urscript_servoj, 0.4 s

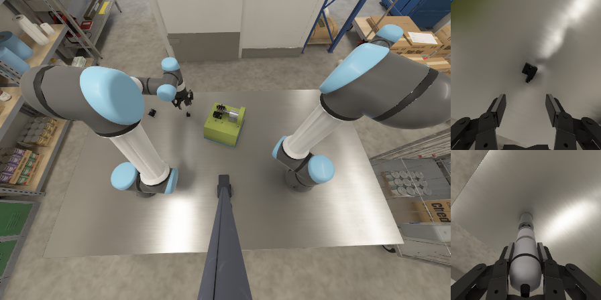R joints -43 1 110 112 89 -88, 506 -642 207, 2 0 -100, -71 71 -1, 34. L joints 6 15 118 132 90 36, 540 234 71, 0 1 -100, -50 87 0, 60. Camera -102 -2 840, 39 -1 -92, -3 -100 0
servoj([-0.7423, 0.0243, 1.9190, 1.9578, 1.5597, -1.5293]) # right
rq_move(152) # right
servoj([0.1096, 0.2533, 2.0528, 2.3066, 1.5762, 0.6303]) # left
rq_move(76) # left

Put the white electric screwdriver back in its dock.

servoj([-0.7424, 0.0314, 1.9312, 1.9766, 1.5595, -1.5296]) # right
rq_move(181) # right
